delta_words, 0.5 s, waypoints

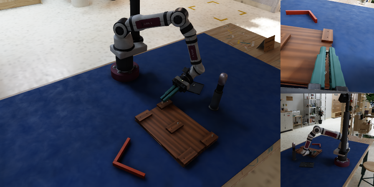R 120 682 759, -74 31 -59, -63 -4 77, 6. Camera 741, 0 65 76, 100 -1 0

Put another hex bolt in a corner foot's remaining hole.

R down 2 near 1 ccw 1 close 6
